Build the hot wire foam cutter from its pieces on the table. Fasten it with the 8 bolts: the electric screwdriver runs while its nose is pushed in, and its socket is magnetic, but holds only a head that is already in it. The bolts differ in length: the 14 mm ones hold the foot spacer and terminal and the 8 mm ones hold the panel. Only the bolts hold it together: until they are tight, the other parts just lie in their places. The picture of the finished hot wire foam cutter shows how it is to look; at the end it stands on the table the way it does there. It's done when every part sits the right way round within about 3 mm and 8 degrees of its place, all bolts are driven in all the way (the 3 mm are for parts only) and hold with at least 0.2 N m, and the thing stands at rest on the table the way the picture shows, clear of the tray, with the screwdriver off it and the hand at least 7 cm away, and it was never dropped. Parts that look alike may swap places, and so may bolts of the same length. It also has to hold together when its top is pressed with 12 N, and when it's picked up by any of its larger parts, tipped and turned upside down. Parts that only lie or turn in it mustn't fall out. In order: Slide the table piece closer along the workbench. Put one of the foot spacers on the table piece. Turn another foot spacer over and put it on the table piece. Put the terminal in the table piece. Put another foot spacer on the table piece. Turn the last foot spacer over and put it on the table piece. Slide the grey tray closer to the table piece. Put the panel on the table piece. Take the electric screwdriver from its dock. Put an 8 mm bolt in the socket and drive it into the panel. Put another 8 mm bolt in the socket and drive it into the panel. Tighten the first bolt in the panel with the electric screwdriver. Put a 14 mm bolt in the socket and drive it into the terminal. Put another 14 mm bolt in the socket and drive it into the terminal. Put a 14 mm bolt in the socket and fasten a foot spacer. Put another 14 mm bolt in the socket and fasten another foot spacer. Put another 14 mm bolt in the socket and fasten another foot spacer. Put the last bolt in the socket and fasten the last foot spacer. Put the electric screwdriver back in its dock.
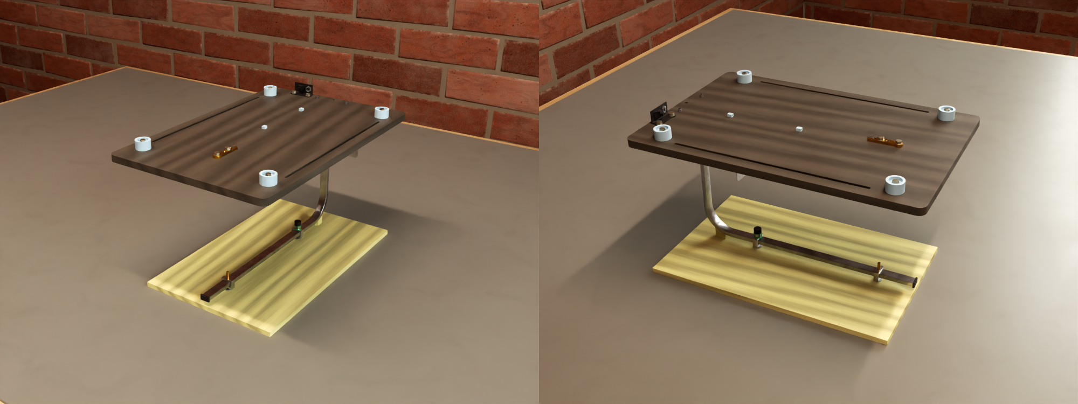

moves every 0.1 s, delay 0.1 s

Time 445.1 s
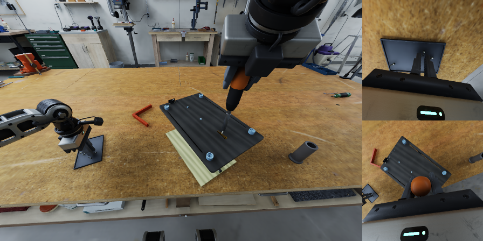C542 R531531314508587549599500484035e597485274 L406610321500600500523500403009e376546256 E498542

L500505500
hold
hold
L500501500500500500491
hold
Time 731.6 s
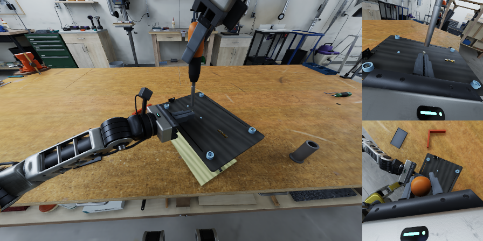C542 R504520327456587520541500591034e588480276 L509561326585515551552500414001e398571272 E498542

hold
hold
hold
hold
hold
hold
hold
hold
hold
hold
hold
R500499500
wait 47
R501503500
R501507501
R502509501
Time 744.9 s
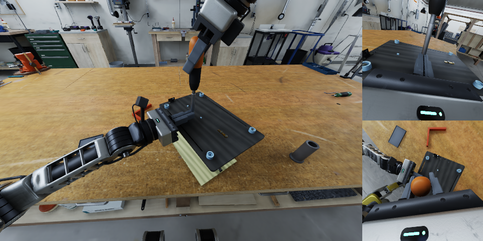C542 R505526327455587520541500591034e589481276 L509561326586500551551500414012e400579266 E498542

hold
R501498500
R501495500 L496500497e499502495
R501490499500499500500 L493500495500500501488
R501485494500496499500 L493500496498500504500
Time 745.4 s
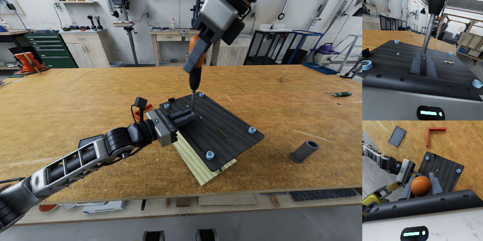C542 R505525327455587520541500591034e590481276 L508561325586500551551499414000e399579265 E498542

R502484487500491499500 L496501498496500506500
R506490475500484499500 L502500501495500508500
R509499463499477498500 L507500504495500509500
R511506455499473498500 L507500503497500506500
R511510451499472499500
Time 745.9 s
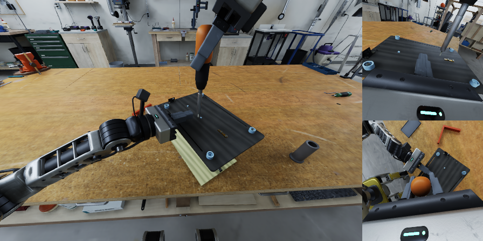C542 R508521315453588507514500599034e594483274 L508561325585514551551500414000e398575269 E498542

R512511450499472501500 L500500500
R512511452499472502500
R509509462499477502500
R506506473500484501500
R503503485500492501500
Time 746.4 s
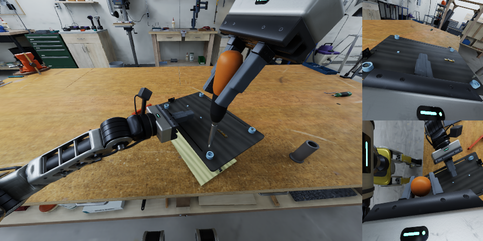C542 R513526292453587485469500595034e604491273 L509561325585515551551500414000e399574270 E498542

R502501494
hold
hold
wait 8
R500500499
R500501498
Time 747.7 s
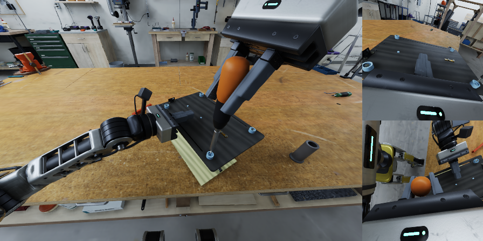C542 R514527289454587483465500594034e605492272 L509561325585515551551500414000e399574270 E498542

R500502498
R500503499
R500504500
R501503500
R501502500
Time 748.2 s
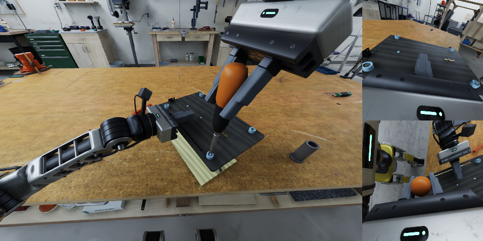C542 R514529289454587483465500594034e606493272 L509561325585515551551500414000e399574270 E498542

hold
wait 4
R499500501
R499500502
R498500504
R498500504
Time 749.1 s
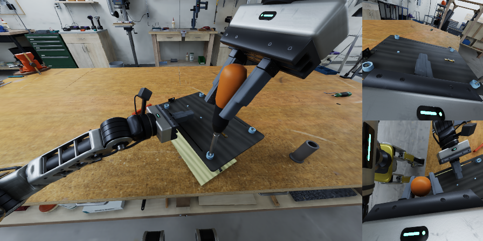C542 R514529289454587483465500594034e605493272 L509561325585515551551500414000e399574270 E498542

hold
hold
hold
hold
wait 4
R501501499
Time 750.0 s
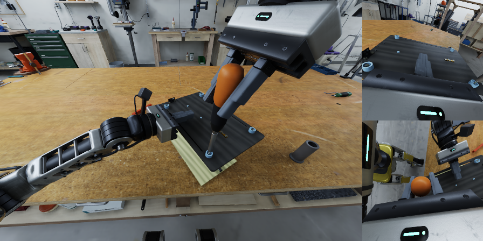C542 R513529290454587483465500594034e605493273 L509561325585515551551500414000e399574270 E498542

R501502498
R501503498
R501504499
R501503499
hold
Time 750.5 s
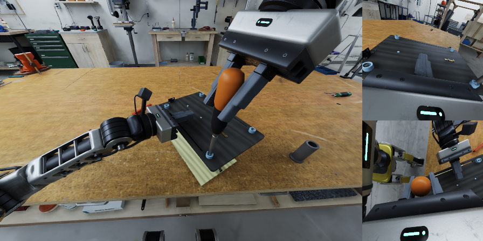C542 R514531289454587483465500594034e606494273 L509561325585515551551500414000e399574270 E498542

hold
R500500500
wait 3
R499500499
hold
R501499499
R502499500
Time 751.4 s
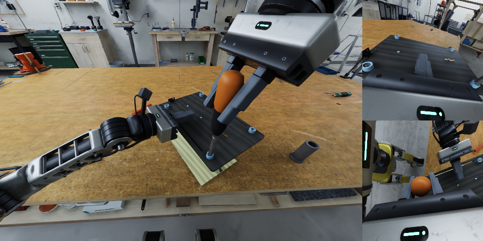C542 R514531289454587483465500594034e606494273 L509561325585515551551500414000e399574270 E498542

R502499501
R500500503
R498500502
R497500500500499499500
R498500498
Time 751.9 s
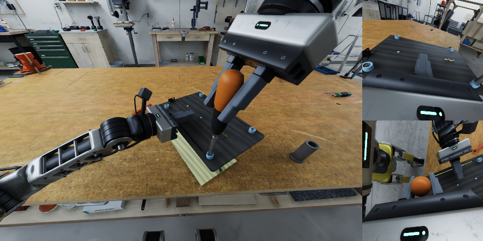C542 R514531289454587482465500594034e606494273 L509561325585515551551500414000e399574270 E498542

R500499497
R502499498e503498495
R503499499
R501499501
R499500501
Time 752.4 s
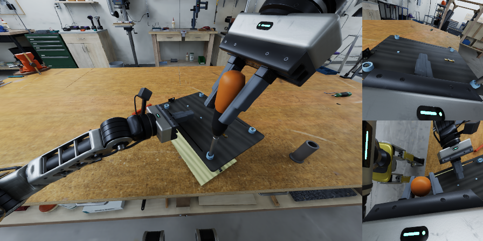C542 R514531289454587483464500593034e606493272 L509561325585515551551500414000e399574270 E498542

R499500501
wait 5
R500501500
R500503500
R500504500
R500505500
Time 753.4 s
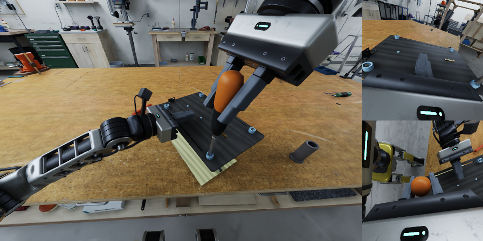C542 R514531289454587482464500593034e605493273 L509561325585515551551500414000e399575270 E498542

R500505500
hold
R500504500
hold
hold
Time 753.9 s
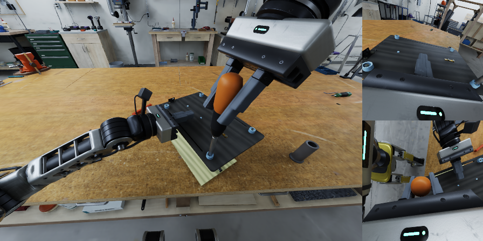C542 R514532289454587482464500593034e606493273 L509561325585515551551500414000e399575270 E498542

hold
hold
hold
hold
hold
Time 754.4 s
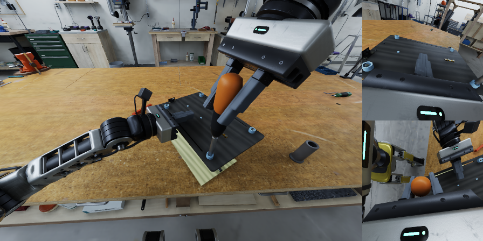C542 R514532289454587482464500593034e606493273 L509561325585515551551500414000e399575270 E498542

hold
hold
hold
hold
hold
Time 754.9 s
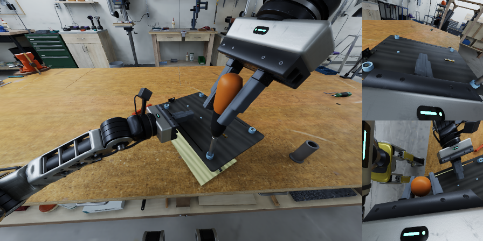C542 R514532289454587482464500593034e606493273 L509561325585515551551500414000e399574270 E498542

hold
hold
R500504500 L500501501
L501502501
R500504500 L501504500
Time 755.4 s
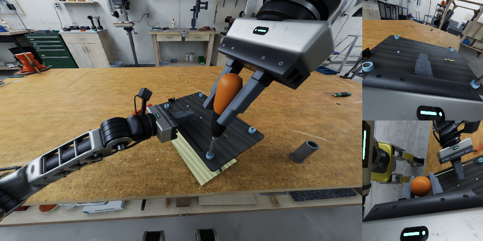C542 R514532289454587482464500593034e606493273 L509561325585515551551500414000e399575270 E498542

L500506499
R500504500 L500506500
L500506501
L500506500
L500505500
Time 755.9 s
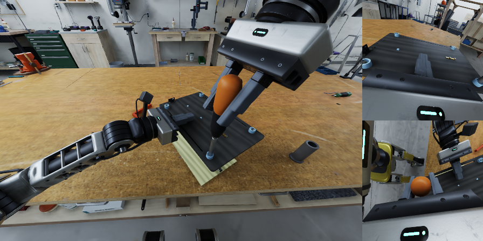C542 R514533289454587482464500593034e606494273 L509564326585515551551500414000e399576269 E498542

hold
hold
R500504500
hold
hold
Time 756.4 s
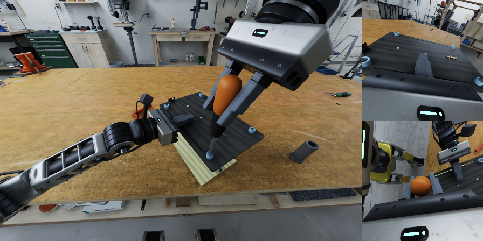C542 R514533289454587482464500593034e606494273 L509564325585514551551500414000e399576269 E498542

hold
R500504500
hold
hold
hold
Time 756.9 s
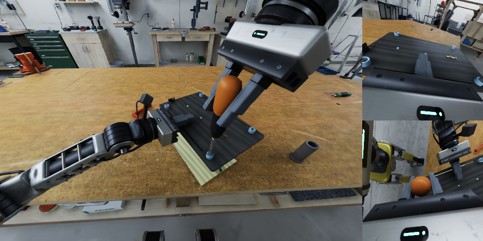C542 R514533289454587483464500593034e606494273 L509564325585514551551500414000e399576269 E498542

R500504500
hold
hold
hold
hold
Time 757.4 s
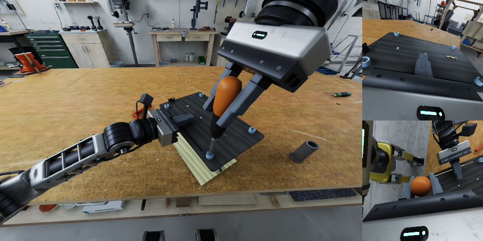C542 R514533289454587483464500593034e606494273 L509564325585514551551500414000e399576269 E498542

R500504501
hold
hold
hold
hold
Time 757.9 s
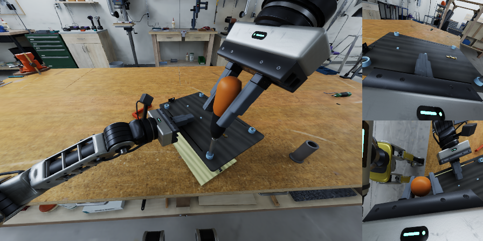C542 R514533289454587482464500593034e606494273 L509564325585514551551500414000e399576269 E498542

hold
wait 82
R500503500
R500501500
R500499500
R500495500
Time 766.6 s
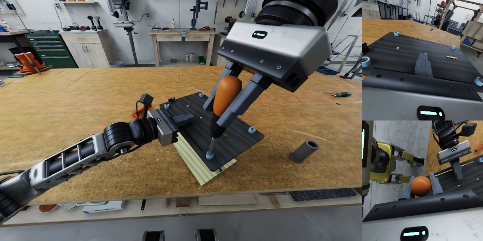C542 R514533289454587482464500593034e606494273 L509564325585514551551500414000e399576269 E498542

R500492500
R500488500
R500487500
R500488500
R500491500
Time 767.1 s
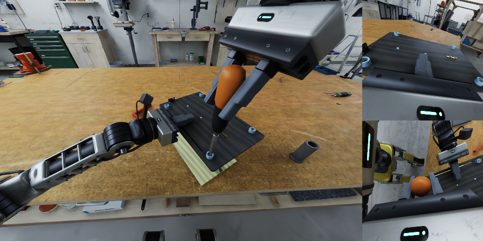C542 R514529289454587482464500593034e605492272 L509564325585514551551500414000e399576269 E498542

hold
hold
hold
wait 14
R503499501 L499501499
R511499503 L497499498
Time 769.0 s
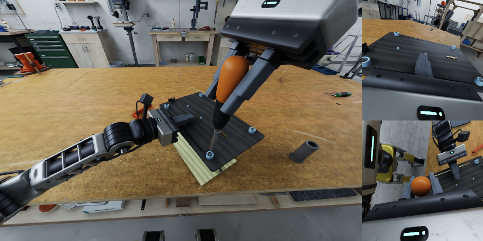C542 R514527289454587482464500593034e605492272 L509564325585514551551500414000e399576269 E498542

R521499505500499500500 L494495498498500501500
R534499508500498500500 L488490496497500502500
R544499511500498500500 L479488495493499503500
R549500512500497500500 L467489496487498505500
R550501512500497500500 L456492497482497508500
